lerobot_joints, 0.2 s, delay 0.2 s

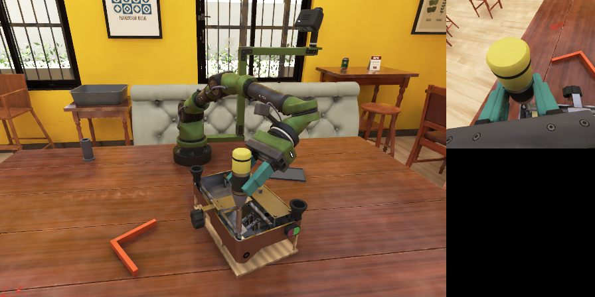R joints -21 55 12 43 -99 103 -117, 613 94 241, 41 -72 -55, -87 -50 0, 38. Camera 1075 -5 535, -90 12 -42, 13 99 1
{"j1.pos": -21.4, "j2.pos": 54.8, "j3.pos": 11.7, "j4.pos": 42.9, "j5.pos": -98.5, "j6.pos": 103.2, "j7.pos": -116.5, "grip.pos": 40}

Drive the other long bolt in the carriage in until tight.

{"j1.pos": -21.4, "j2.pos": 55.3, "j3.pos": 11.7, "j4.pos": 42.5, "j5.pos": -98.3, "j6.pos": 103.2, "j7.pos": -116.6, "grip.pos": 0}
